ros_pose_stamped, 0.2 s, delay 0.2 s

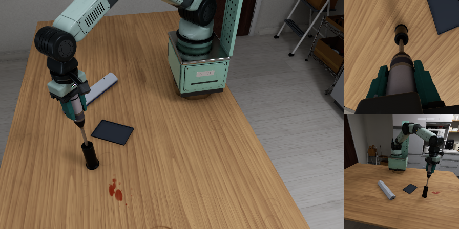R 483 366 275, 0 0 -100, -71 -71 0, 36. Camera 345 1025 859, -17 -70 -70, -98 22 2
pose: {position: {x: 0.4830, y: 0.3657, z: 0.2747}, orientation: {x: -0.924, y: 0.382, z: 0.002, w: 0.001}}
gripper: {position: 0.0364}

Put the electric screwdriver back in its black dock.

pose: {position: {x: 0.4813, y: 0.3633, z: 0.2082}, orientation: {x: -0.924, y: 0.382, z: 0.002, w: 0.000}}
gripper: {position: 0.0254}
